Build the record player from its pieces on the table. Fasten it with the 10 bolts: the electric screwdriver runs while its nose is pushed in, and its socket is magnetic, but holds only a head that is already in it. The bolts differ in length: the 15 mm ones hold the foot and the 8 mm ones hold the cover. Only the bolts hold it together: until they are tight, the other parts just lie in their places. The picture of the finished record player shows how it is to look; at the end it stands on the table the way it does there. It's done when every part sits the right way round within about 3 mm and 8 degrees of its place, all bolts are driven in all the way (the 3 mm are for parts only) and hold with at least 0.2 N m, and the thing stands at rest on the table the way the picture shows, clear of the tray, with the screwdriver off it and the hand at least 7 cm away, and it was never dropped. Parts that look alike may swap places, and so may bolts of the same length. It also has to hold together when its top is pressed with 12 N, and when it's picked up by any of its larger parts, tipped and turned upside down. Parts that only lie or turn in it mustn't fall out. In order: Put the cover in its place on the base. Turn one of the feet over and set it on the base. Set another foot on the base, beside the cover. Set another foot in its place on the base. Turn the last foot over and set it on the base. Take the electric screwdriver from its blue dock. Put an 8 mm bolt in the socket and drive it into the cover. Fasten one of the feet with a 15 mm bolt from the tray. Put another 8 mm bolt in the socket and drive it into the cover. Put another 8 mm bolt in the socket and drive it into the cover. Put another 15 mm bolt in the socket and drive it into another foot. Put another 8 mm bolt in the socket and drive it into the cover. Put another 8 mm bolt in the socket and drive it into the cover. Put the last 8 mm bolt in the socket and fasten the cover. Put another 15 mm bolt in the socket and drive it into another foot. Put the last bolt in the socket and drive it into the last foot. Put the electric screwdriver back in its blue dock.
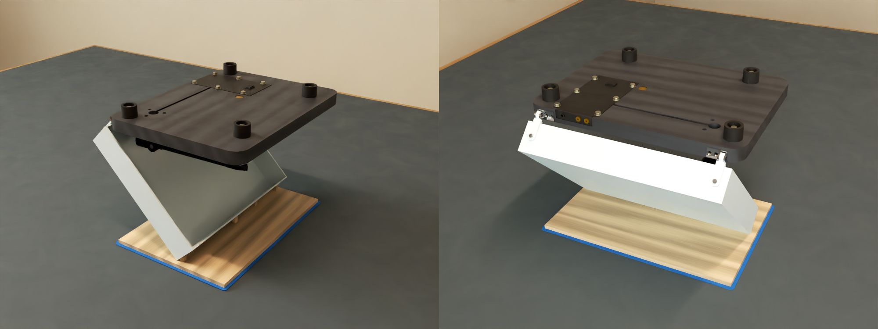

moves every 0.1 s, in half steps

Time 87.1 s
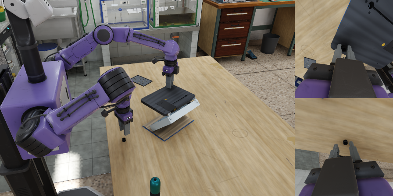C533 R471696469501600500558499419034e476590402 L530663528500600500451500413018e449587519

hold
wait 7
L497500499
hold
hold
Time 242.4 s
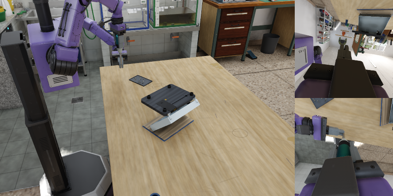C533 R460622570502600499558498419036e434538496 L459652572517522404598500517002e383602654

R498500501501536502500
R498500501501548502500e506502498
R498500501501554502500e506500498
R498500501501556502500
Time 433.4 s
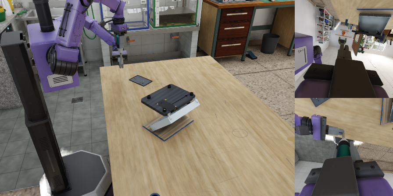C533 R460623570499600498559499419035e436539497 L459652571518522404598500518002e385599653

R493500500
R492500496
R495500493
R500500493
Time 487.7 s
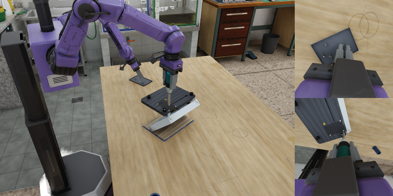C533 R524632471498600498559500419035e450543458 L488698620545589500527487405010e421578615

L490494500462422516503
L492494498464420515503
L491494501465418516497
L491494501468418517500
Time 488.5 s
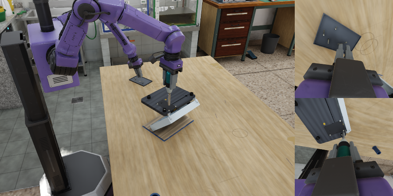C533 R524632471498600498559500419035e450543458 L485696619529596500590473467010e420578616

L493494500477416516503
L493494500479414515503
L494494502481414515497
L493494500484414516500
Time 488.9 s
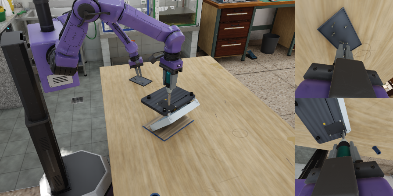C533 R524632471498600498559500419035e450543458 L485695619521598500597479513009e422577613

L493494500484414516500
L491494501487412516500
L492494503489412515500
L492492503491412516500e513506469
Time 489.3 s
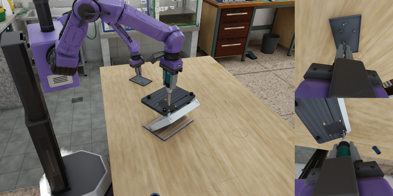C533 R524632471498600498559500419035e450543458 L484694618512599500582490556009e424578607

L492492503494412516503
L493492500494418516503
L494494502496424515497
L494494499498440511500
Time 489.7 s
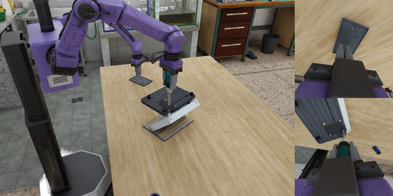C533 R524632471498600498559500419035e450543458 L484693619504600500550498587009e426579603

L496496501498456508500
hold
hold
L500500500500496500500
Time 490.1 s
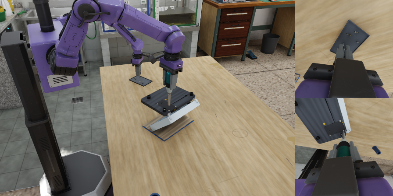C533 R524632471498600498559500419035e450543458 L484693619500600500533500594009e427580601

L500500500500498500503
L500500500500498500503
hold
L499500498500500500497
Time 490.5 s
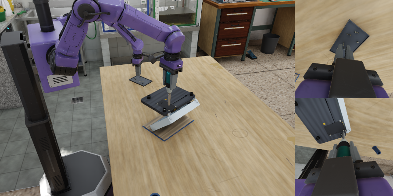C533 R524632471498600498559500419035e450543458 L484693619500600500532500595012e427580601

hold
hold
L498498501
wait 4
L500500500
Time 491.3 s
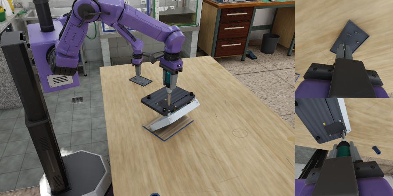C533 R524632471498600498559500419035e450543458 L484693619500600500532500595007e427580601

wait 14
L498504501
L498510501
L500520500500498500500
L500530500500496500500
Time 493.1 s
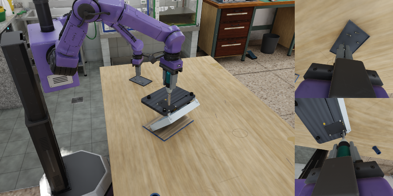C533 R524632471498600498559500419035e450543458 L484694619500600500532500595007e427581601

L500540500500494500500
L498546501500494500500
L499544503502494499500
L499538503
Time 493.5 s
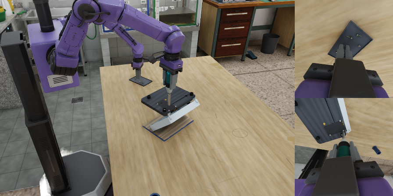C533 R524632471498600498559500419035e450543458 L484700619500600500529500596007e429586601

L501528502
L500518500
hold
hold
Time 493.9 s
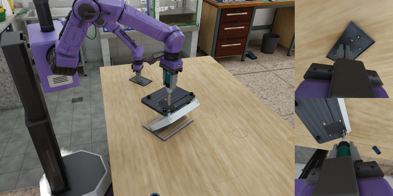C533 R524632471498600498559500419035e450543458 L484704619500600501528499596007e429589601

hold
L498500501
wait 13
L499502498500496500500
L499506498500492500500
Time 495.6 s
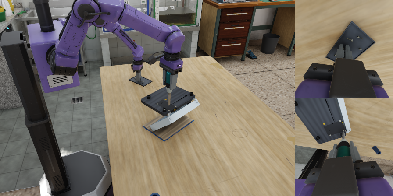C533 R524632471498600498559500419035e450543458 L484704619500600501527499596007e429589601

L499508498500490500500
L500510500
L498508501
L497508499
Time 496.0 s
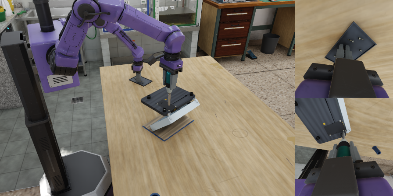C533 R524632471498600498559500419035e450543458 L484706619500600501524499597007e430590601

L497506499
L497506499
L498506501
L498506501
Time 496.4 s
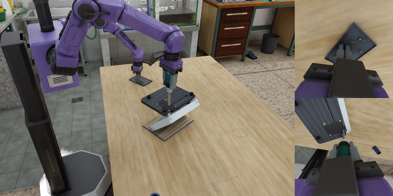C533 R524632471498600498559500419035e450543458 L484706619500600501524499597007e430591601

L500500500
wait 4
L498500501
hold
hold
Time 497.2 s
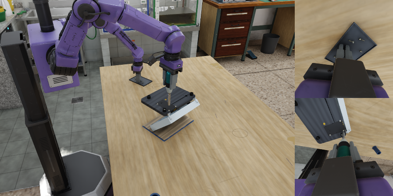C533 R524632471498600498559500419035e450543458 L484706619500600501524499597007e430591601

hold
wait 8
L500500500500500500493
hold
hold
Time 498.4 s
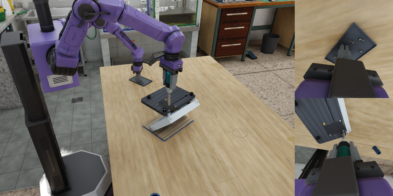C533 R524632471498600498559500419035e450543458 L484706619500600501524499597002e430591601

hold
hold
hold
hold
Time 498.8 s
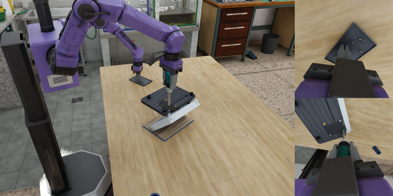C533 R524632471498600498559500419035e450543458 L484706619500600501524499597002e430591601

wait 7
R495496506 L498496501
R489496515 L498488501
R478494535 L496472498497504499500
R463490556 L493456490494508499500
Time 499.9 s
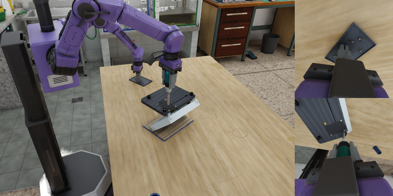C533 R523632473498600498559500419035e449542459 L484705619500600501524499597002e430589601

R449486578 L487438477488518496500
R437482599 L476426461479530495500
R427480610 L467420445468544488500
R421480619 L460418428455554484500
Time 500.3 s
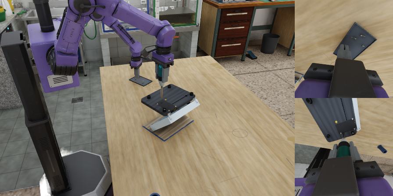C533 R515630486498600498559499419035e443538465 L481695614502600493536506593002e426579604

R421478619 L459418419445560477500
R426478618 L460416416439560471500
R426478618 L461418418435558465500
R424478619e476492519 L462420419432554461500
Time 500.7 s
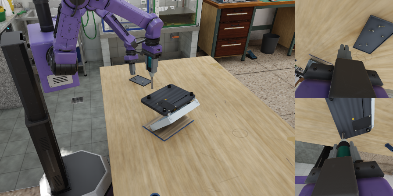C533 R503627504498600498559499419035e436535473 L474683603508593463564523574002e414571621

R422476621e485494506 L461422422430550458500
R422476621e489496505 L461422425431544455500
R422476621 L460420428430540451500
R422476621 L461420432430534446500
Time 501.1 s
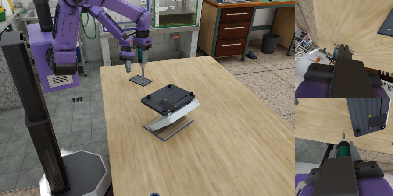C533 R492624522498600497559499419035e434534475 L468671591513571431585528546002e400577639

R421476622 L463422435428530445500
R421478622 L464424440427524443500
R422480621e490504546 L466428443431520445500
R423482618e514510534 L471434443438514448500
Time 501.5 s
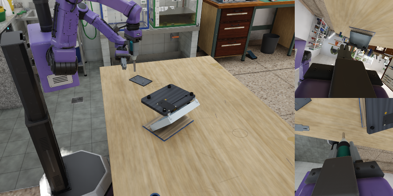C533 R480621540498600497559499419035e429534484 L462660582517537409596514524002e389590650

R423482618e534514525 L477446445450508459500
R425482617e547520526 L487460446463506470500
R428480614e539520536 L495474453476502482500
R434480606 L500488464
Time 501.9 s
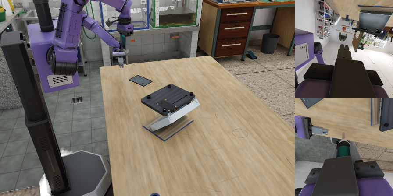C533 R469619558498600497559499419035e435536489 L459653574518512402598501518002e387600652

R446482588 L500494476
R457488565
R473492542
hold
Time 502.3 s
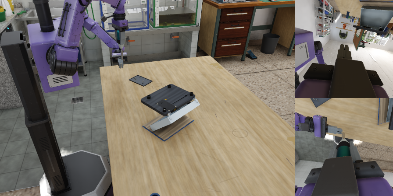C533 R462617570498600497559499419035e435538496 L459652572518510402598500518002e387601652

hold
hold
hold
hold
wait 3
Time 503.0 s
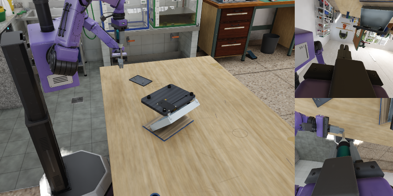C533 R461617571498600498559499419035e434538496 L459653571518510402598500518002e387601652

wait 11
L499500498
hold
hold
hold
hold
R497504499
R496512498
R496522498
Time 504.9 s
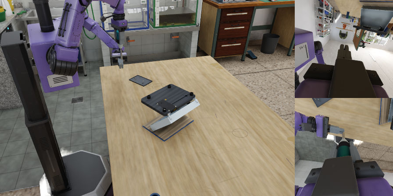C533 R461618571498600498559499419035e434538496 L459653571518510402598500518002e387601652

R495526496
R495524496
L500500500
hold
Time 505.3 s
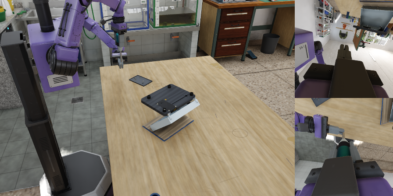C533 R460621570498600498559499419035e435538497 L459653571518510402598500518002e387601652

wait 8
R500498500
L500498500
hold
hold
R500502500
R499506498
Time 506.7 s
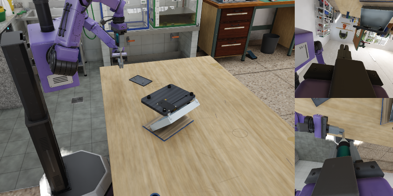C533 R460622570498600498559499419035e435539497 L459652571518510402598500518002e387601652

R499510498
R497510499
R497508499
R497506499
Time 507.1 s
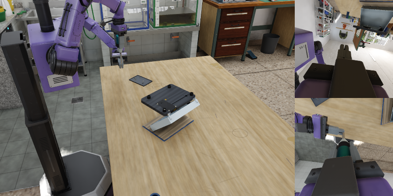C533 R460623570498600498559499419035e435539498 L459653571518510402598500518002e387601652

R499504498
R500498500
R500496500
hold
hold
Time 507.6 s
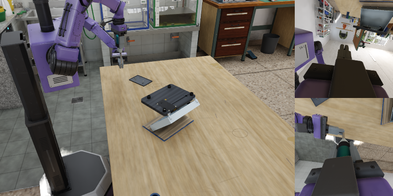C533 R460623570498600498559499419035e435539498 L459652571518510402598500518002e387600652

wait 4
R497500499
R496502501e511502498
R494502502
R494502502e517504493
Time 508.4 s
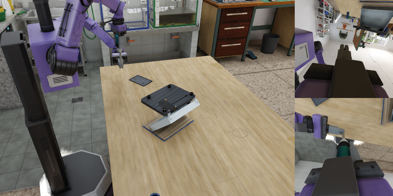C533 R460623571498600498559499419035e435539497 L459653571518510402598500518002e387600652

R493500497
R495500493
R498500494
R503498493
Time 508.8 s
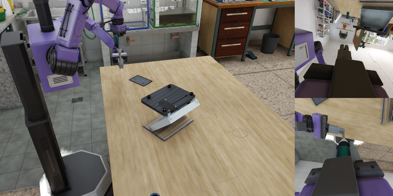C533 R459623570498600498559500419035e437539496 L459653571518510402598500518002e387600652

R505500497
R507500500
R505500504
R502500506
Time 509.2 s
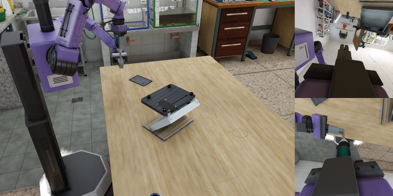C533 R460623570498600498559500419035e437539496 L459653571518510402598500518002e387600652

R496500505
R495500503
R496500501
R496500498
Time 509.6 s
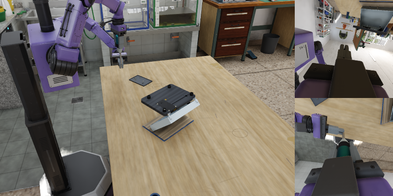C533 R460623570498600497559499419035e437539497 L459653572518510402598500518002e387601652

hold
R499500498503502501500
R500500500501514502500
R500500500501530502500
